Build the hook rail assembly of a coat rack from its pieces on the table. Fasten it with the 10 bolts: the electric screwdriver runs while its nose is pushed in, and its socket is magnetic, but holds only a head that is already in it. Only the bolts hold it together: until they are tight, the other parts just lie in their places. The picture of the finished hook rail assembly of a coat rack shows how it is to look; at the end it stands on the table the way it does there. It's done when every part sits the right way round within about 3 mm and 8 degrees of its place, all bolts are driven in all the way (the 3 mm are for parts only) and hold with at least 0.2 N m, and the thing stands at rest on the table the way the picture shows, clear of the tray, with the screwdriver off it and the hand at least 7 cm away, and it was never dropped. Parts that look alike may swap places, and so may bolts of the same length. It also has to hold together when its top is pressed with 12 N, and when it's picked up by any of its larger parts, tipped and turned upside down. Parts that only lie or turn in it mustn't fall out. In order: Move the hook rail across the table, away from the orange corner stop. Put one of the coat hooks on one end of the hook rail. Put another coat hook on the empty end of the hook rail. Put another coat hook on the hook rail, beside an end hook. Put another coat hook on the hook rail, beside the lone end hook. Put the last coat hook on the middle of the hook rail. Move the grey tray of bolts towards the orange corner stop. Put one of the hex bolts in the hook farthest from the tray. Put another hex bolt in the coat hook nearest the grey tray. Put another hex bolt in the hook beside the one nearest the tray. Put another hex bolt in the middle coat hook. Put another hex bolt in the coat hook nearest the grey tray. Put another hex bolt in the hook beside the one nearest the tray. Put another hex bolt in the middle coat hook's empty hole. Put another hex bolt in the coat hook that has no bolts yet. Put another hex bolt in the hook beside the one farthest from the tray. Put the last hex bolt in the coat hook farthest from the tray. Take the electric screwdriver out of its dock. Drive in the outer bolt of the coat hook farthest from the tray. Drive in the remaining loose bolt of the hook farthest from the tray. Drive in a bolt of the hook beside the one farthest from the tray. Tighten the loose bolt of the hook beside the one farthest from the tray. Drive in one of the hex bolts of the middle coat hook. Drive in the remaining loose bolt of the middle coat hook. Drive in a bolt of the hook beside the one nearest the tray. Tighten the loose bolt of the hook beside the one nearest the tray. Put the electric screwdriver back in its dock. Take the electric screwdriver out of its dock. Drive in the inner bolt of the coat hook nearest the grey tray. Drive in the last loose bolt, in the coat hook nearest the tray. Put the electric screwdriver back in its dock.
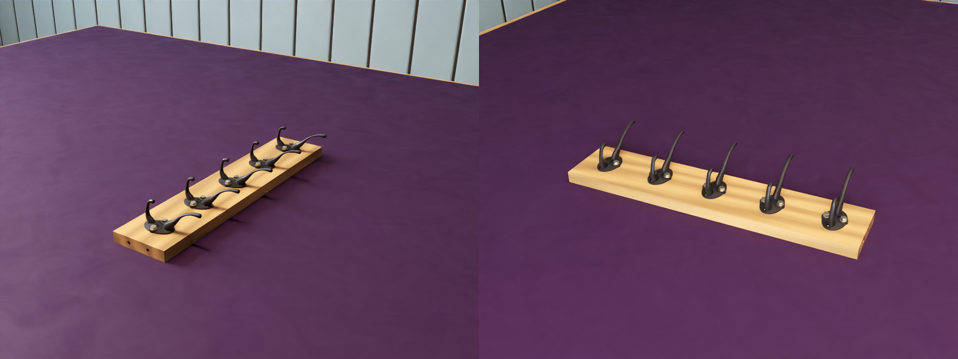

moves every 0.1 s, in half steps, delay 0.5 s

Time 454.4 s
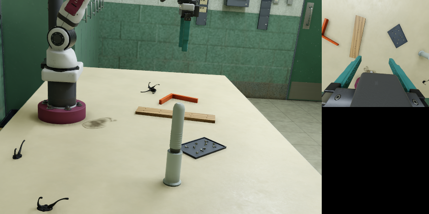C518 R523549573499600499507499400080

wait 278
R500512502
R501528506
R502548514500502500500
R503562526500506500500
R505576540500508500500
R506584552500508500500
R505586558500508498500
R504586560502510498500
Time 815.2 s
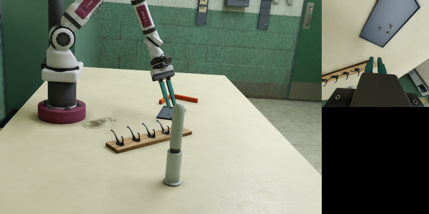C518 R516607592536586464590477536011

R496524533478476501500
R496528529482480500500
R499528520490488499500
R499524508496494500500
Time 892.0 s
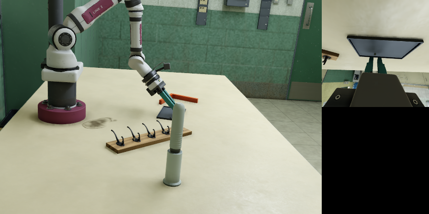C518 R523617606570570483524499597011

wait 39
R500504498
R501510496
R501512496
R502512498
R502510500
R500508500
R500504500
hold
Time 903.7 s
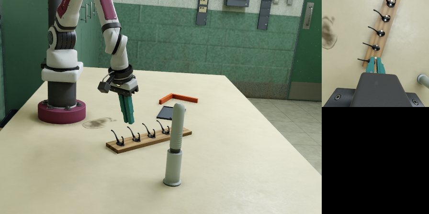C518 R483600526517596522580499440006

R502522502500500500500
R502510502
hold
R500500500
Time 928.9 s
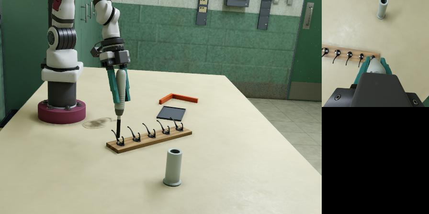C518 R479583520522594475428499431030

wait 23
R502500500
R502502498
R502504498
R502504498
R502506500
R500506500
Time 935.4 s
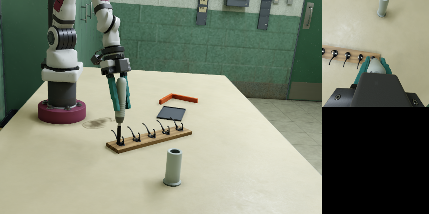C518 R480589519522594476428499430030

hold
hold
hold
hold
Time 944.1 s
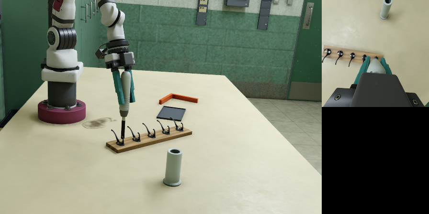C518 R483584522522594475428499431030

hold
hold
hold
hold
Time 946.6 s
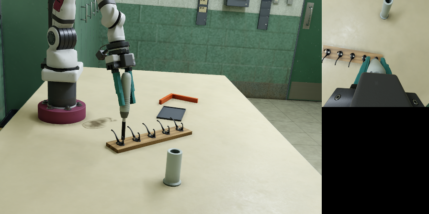C518 R483585522522594475428499431030

R500506500
R500506502
R500508502
R500508502
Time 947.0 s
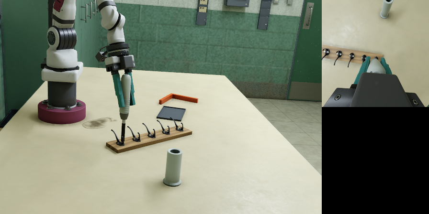C518 R483587522522594475428499431030

R500508500
R500508500
R500508500
R500508500
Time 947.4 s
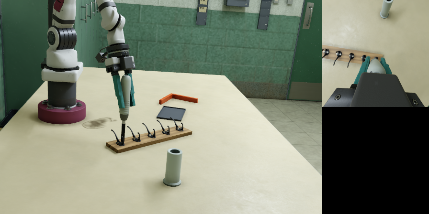C518 R483587522522594475428499431030

hold
R500508500
hold
hold
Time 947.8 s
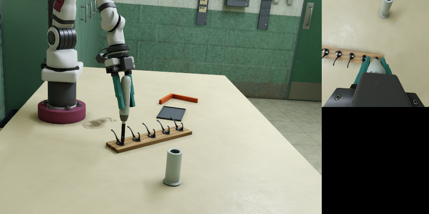C518 R483588522522594475428499431030

hold
hold
hold
hold
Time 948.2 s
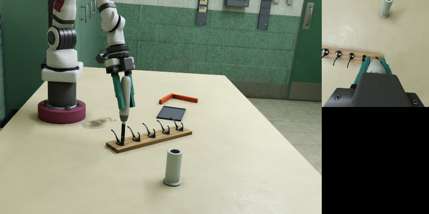C518 R483588522522594475428499431030

hold
hold
hold
hold
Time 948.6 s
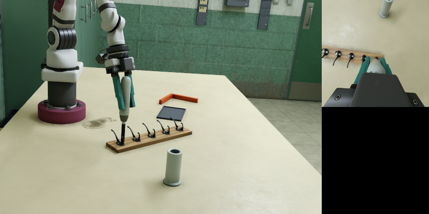C518 R483588522522594475428499431030

hold
hold
hold
hold
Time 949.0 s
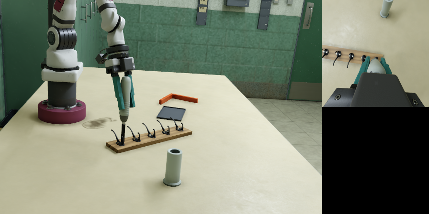C518 R483588522522594475428499431030

hold
hold
hold
hold
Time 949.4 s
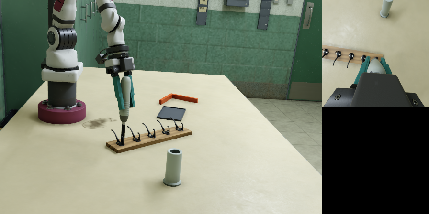C518 R483588522522594475428499431030

hold
hold
hold
hold
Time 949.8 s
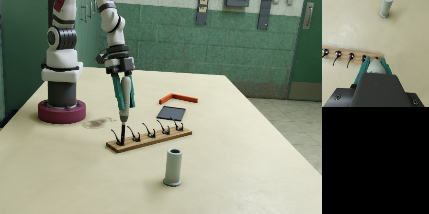C518 R483588522522594475428499431030

hold
hold
hold
hold
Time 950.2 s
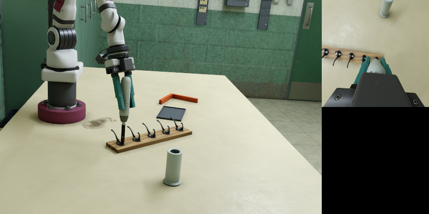C518 R483588522522594475428499431030

hold
hold
hold
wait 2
R500504502
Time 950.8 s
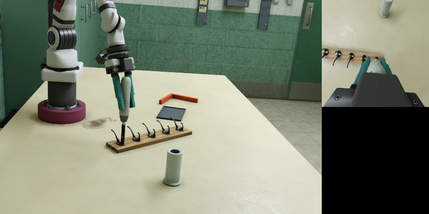C518 R483588522522594475428499431030

R505500505498500502500
R507498509497500504500
R514500514493498509500
R519502520490498513500
R523502521488498518500
R523504521488500516500
R522506517486500516500
R520508516486500516500
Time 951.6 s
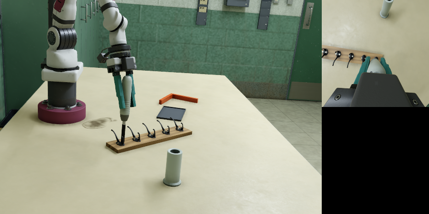C518 R484588523520594473428496431030

R518508514486498516500
R516510512488498514500
R513506510491500509500
R511504507493500507500
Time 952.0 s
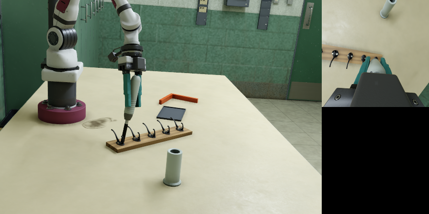C518 R488588526507593464430479432030

R504496501497500504500
R500486498500500500500
R495478493505502491500
R491476493510502485500
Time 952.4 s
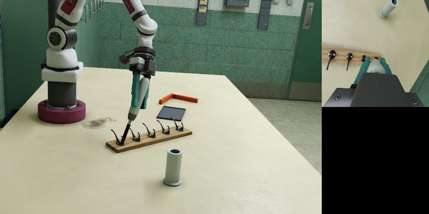C518 R492590529495588453434462435030

R491480495518500480500
R494486499521500477500
R494490501521500475500
R496494502521500475500
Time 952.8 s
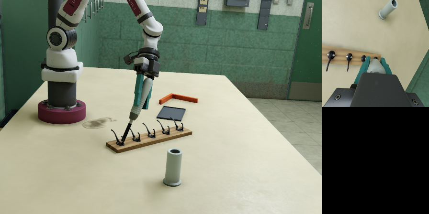C518 R493589530492586450435457437030

R500496502519500477500
R502496504516498480500
R504496503508498487500
R504498501503500496500
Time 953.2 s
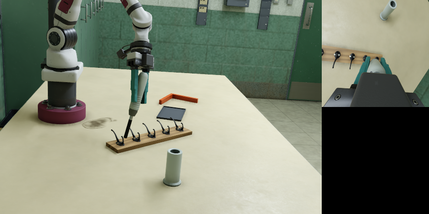C518 R491585529504592461430475433029

hold
hold
hold
hold
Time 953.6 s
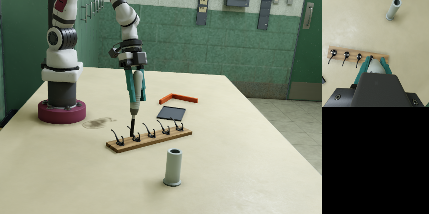C518 R491584529520594474428496431030

hold
hold
hold
hold
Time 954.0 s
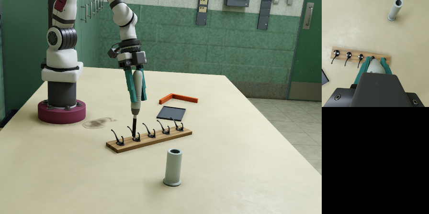C518 R491584529522594475428499431030

hold
hold
hold
hold
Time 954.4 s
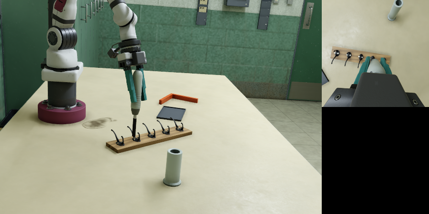C518 R491584529522594475428499431030

hold
hold
hold
hold
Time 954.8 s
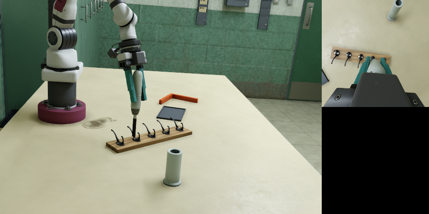C518 R491584529522594475428499431030

hold
hold
hold
hold
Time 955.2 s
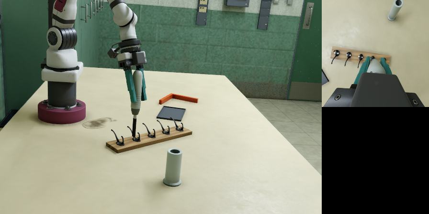C518 R491584529522594475428499431030

hold
hold
hold
hold
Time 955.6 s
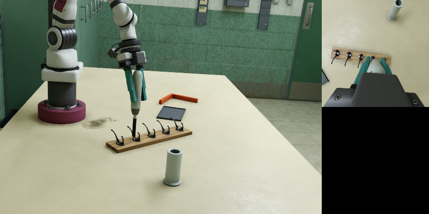C518 R491584529522594475428499431030

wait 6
R504500500
R506502497
R504504498
R502504500
R500504500
R500504500
R500506500
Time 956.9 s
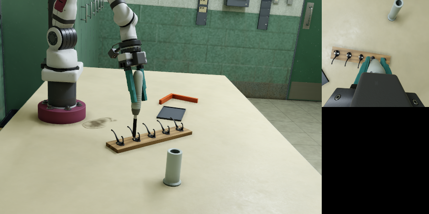C518 R491584529522594475428499431030

R500506500
R500508500
R498510500
R498510500
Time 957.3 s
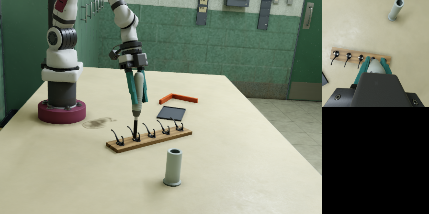C518 R492586529522594475428499431030

R500510500
hold
R498508500
R498508500
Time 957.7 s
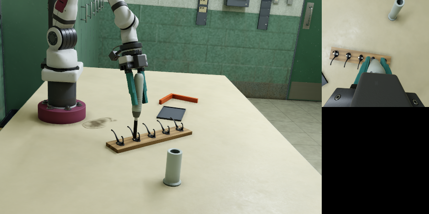C518 R492586529522594475428498431030

hold
R500508500
hold
hold
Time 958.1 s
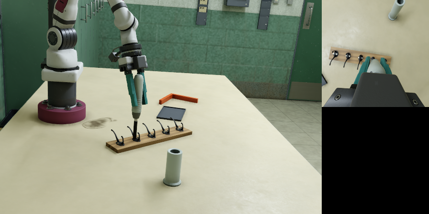C518 R492587529522594475428498431030

hold
hold
hold
hold
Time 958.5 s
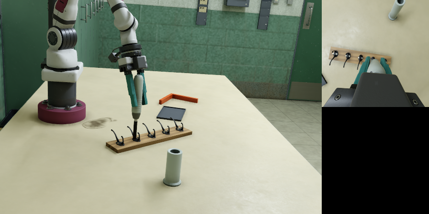C518 R492588529522594475428498431030

hold
hold
hold
hold
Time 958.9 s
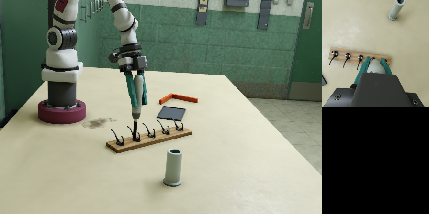C518 R492588529522594475428498431030

hold
hold
hold
hold
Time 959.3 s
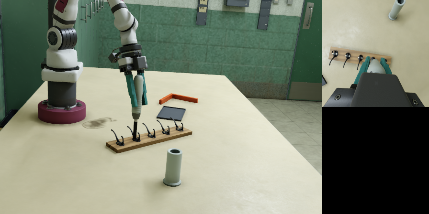C518 R492588529522594475428498431030

hold
hold
hold
hold
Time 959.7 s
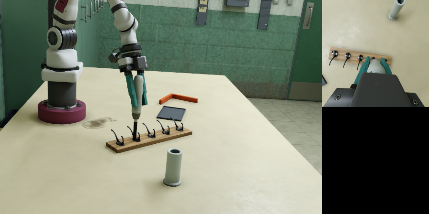C518 R492588529522594475428498431030

hold
hold
hold
hold
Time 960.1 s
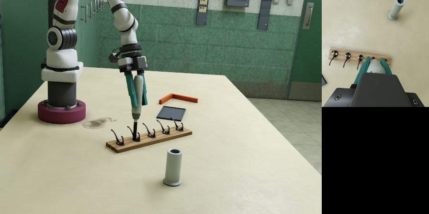C518 R492588529522594475428498431030

hold
hold
hold
hold
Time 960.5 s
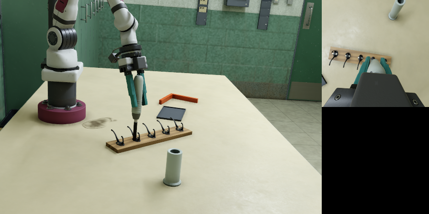C518 R492588529522594475428498431030

hold
hold
hold
hold
